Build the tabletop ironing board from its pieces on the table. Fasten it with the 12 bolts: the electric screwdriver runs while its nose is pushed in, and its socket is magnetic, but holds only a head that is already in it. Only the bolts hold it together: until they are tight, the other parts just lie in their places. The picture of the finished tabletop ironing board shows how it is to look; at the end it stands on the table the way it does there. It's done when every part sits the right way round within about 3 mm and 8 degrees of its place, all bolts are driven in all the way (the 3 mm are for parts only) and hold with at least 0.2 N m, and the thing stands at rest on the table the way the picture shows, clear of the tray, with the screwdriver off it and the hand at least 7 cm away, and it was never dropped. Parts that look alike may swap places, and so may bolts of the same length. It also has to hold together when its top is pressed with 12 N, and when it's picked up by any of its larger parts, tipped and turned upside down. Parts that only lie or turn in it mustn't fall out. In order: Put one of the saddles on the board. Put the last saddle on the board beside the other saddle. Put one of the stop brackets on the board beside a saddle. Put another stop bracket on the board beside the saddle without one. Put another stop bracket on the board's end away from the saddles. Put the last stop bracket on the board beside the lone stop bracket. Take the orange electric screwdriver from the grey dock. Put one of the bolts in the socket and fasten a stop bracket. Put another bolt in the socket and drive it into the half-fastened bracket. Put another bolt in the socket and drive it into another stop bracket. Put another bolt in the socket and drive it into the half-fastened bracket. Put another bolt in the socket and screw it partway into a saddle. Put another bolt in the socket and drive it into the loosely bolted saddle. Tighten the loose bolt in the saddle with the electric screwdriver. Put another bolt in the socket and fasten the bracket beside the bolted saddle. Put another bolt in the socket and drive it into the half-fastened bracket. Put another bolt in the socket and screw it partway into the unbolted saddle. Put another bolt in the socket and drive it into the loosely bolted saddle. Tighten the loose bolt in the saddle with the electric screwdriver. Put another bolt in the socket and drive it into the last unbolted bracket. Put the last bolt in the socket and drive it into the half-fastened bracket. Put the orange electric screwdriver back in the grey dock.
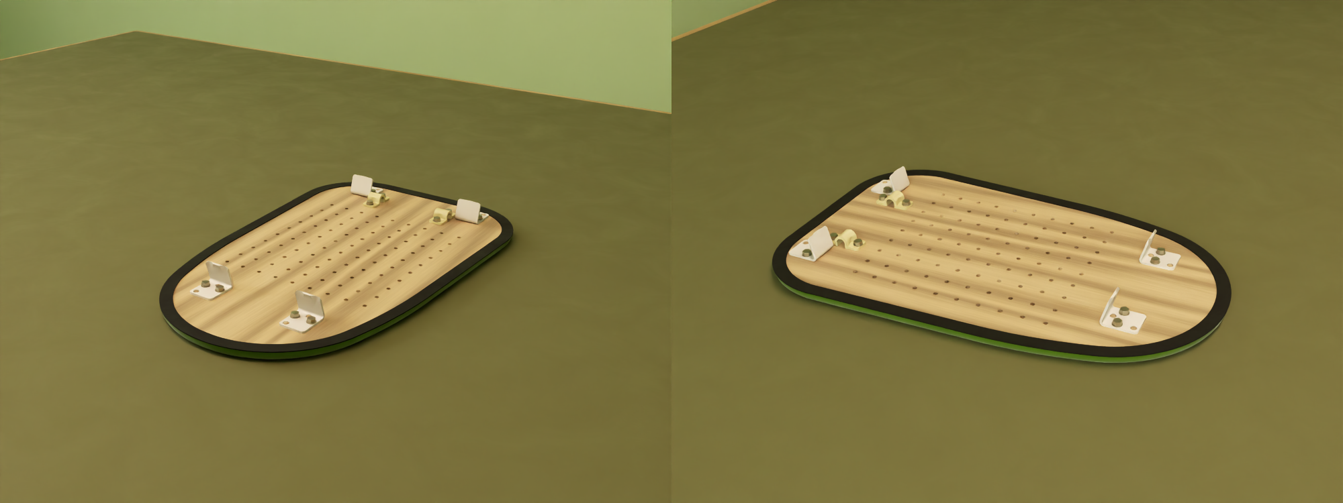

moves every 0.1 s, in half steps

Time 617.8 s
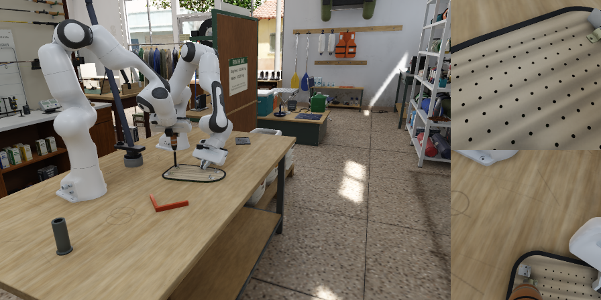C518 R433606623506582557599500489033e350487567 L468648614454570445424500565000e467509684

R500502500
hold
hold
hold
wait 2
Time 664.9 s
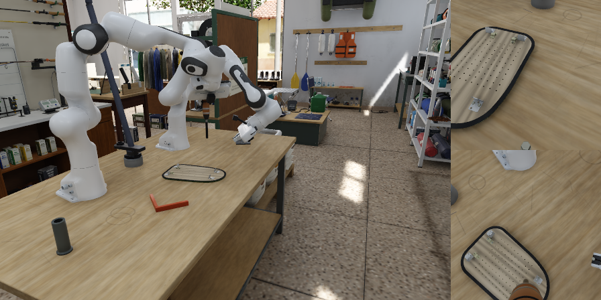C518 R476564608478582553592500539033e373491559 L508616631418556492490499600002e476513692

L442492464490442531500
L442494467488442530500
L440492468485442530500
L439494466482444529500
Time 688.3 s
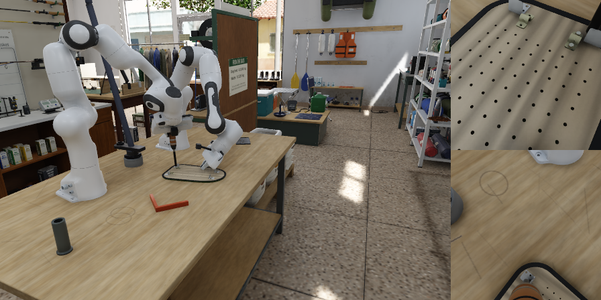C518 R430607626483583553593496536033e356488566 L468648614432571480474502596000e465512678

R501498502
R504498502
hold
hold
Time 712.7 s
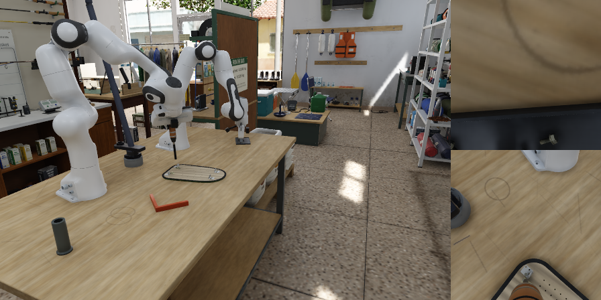C518 R431596624482583553593497536033e347487565 L525651743500600500507500600014e473504723

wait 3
L500500500500500500497
L500500500500500500496
L500500500500500500509
L500500500500500500497
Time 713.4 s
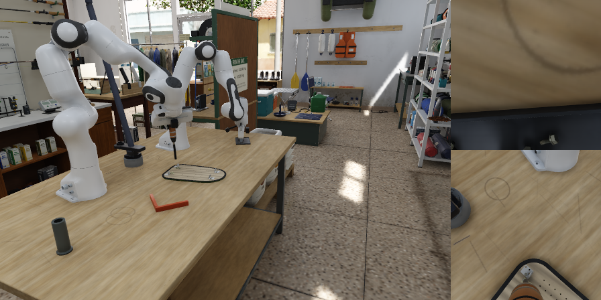C518 R431596624482583553593497536033e347487565 L525651743500600500507500600010e473504723

hold
L500500500500500500497
L500500500500500500497
hold
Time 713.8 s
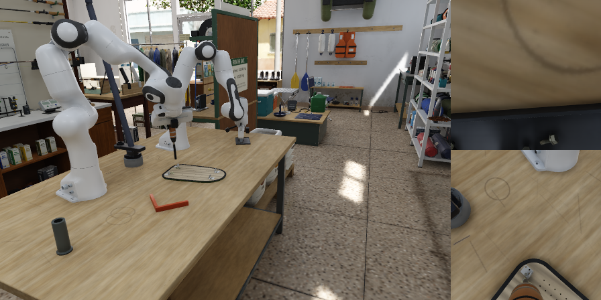C518 R431596624482583553593497536033e347487565 L525651743500600500507500600008e473504723

L500500500500500500497
hold
hold
hold
L500500500500500500496
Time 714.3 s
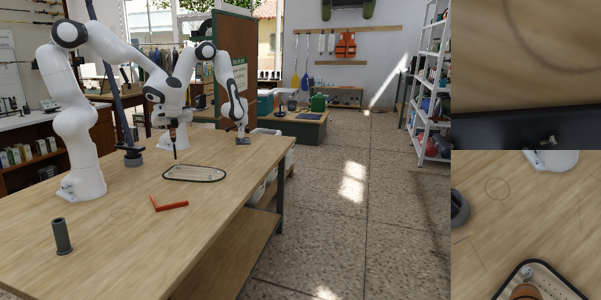C518 R431596624482583553593497537033e347487565 L525651743500600500507500600006e473504723

L500500500500500500497
hold
L500500500500500500509
hold
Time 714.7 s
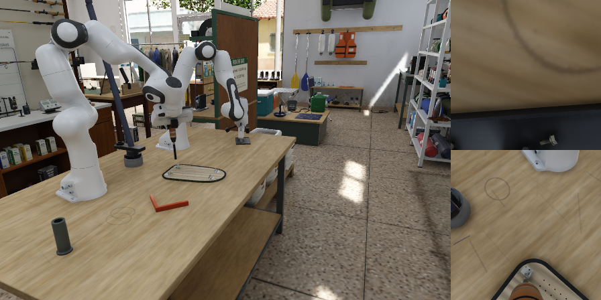C518 R431596624482583553593497536033e347487565 L525651743500600500507500600006e473504723

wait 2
L500498500
L496490498
L490484494
L483490487
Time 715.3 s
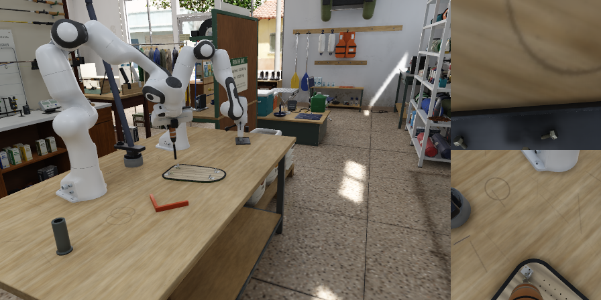C518 R431596624482583553593497537033e347487565 L525649743501600500507500600006e471503723

L478500482
L486508487
L494510497
L498510501
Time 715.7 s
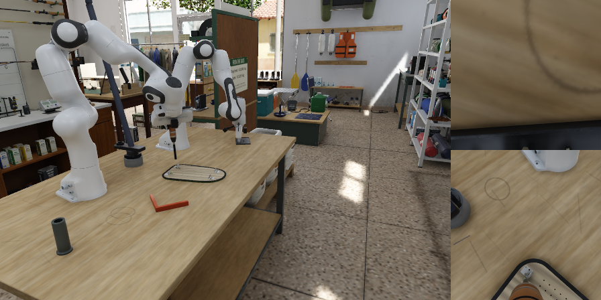C518 R431596624482583553593497537033e347487565 L521650740500600500507499600006e471502722

hold
L500502500
L500502500500500500514
L500502500500500500508
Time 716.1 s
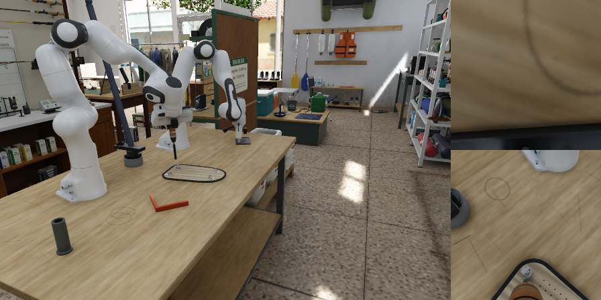C518 R431596624483583553593497536033e347487565 L522651740500600500507500600006e472503722

hold
hold
L500498500
L500490500
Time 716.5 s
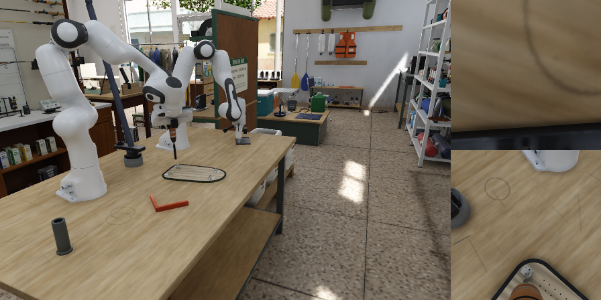C518 R431596624482583553593497537033e347487565 L522650740500600500507500600014e472503722

L502482499
L508482498
L513486499
L512492500
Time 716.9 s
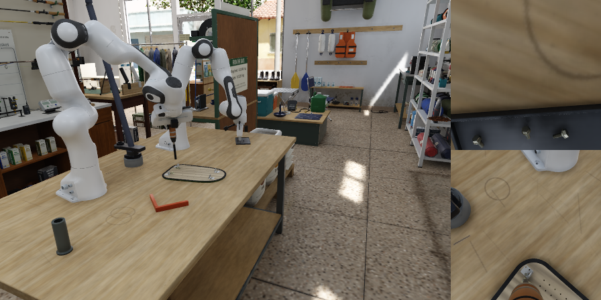C518 R431596624482583553593497537033e347487565 L523647740500600500507500600014e469501721

hold
hold
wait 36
L500500500500500500497
L500504500500488500509
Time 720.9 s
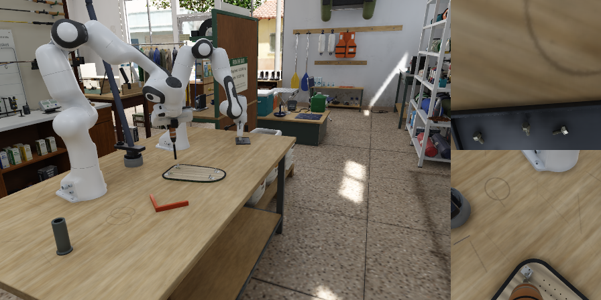C518 R431596624482583553593497537033e347487565 L524647740500600500507500600014e469501721

L499508503500474500500
L498510504500470500497
L496508505500474500500
L497508502500484500500
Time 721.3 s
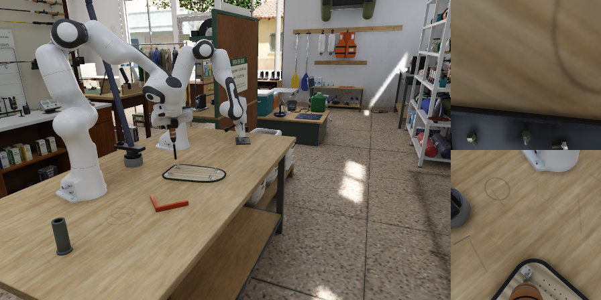C518 R431596624483583553593497537033e347487565 L523649741500600500486500599009e471502721

L498508501500494500497
L500508500
L502506499500502500506
L502504499
